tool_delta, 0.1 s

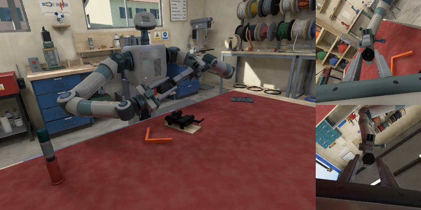R 47 216 864, 80 -27 54, -55 -68 48, 50. L 69 209 878, -80 26 -54, -25 68 69, 35. Base. Camera 481, -2 35 94, 100 7 0

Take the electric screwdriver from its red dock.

R495504454502504497500 L498502500499499501490
